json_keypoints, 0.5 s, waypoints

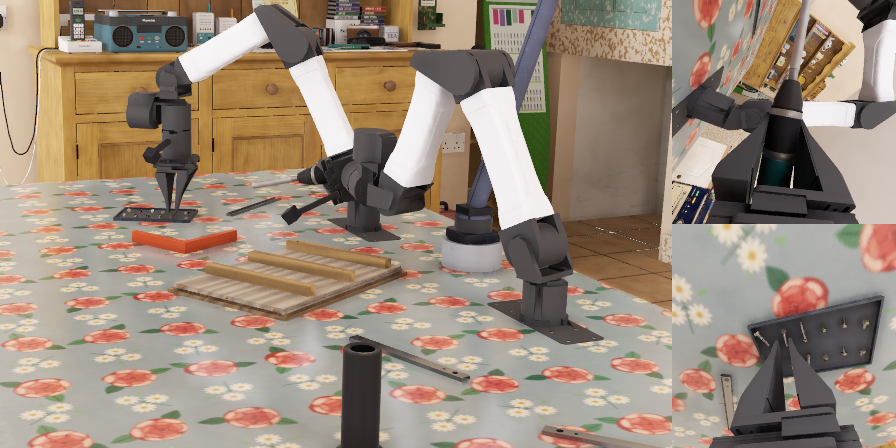R 379 -490 26, -1 -1 -100, 88 -48 0, 12. L 180 -218 127, -21 -98 3, 33 -4 94, 35. Camera 938 1542 473, -40 -89 -22, -92 40 2
{"right": {"points": [380.0, -489.4, 146.0, 365.1, -482.6, 26.1, 393.5, -498.0, 26.0]}, "left": {"points": [205.3, -101.1, 123.3, 188.9, -219.4, 153.1, 171.0, -217.3, 101.6]}}

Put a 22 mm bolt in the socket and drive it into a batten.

{"right": {"points": [383.2, -488.0, 138.0, 367.7, -481.5, 18.1, 396.1, -497.1, 18.0]}, "left": {"points": [204.2, -101.8, 123.0, 186.2, -219.9, 148.1, 171.5, -218.2, 106.0]}}
